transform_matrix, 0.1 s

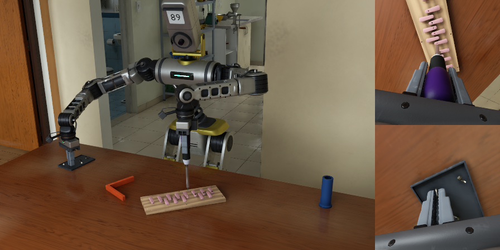R 433 -418 22, 0 0 -100, -36 -93 0, 6. L 494 210 220, -1 0 -100, -97 -26 0, 34. Base. Camera 1817 891 829, -84 -43 -33, -45 89 -2
right matrix: 0.935 -0.355 0.000 0.433 -0.355 -0.935 -0.002 -0.418 0.001 0.002 -1.000 0.022; gripper: 0.006
left matrix: 0.258 -0.966 -0.005 0.494 -0.966 -0.258 0.004 0.210 -0.005 0.004 -1.000 0.220; gripper: 0.034
base: 0.000 0.000 0.000

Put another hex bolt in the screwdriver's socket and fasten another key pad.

right matrix: 0.929 -0.370 -0.001 0.432 -0.370 -0.929 -0.002 -0.418 0.000 0.002 -1.000 0.017; gripper: 0.004
left matrix: 0.258 -0.966 -0.004 0.493 -0.966 -0.258 0.004 0.210 -0.005 0.003 -1.000 0.221; gripper: 0.024
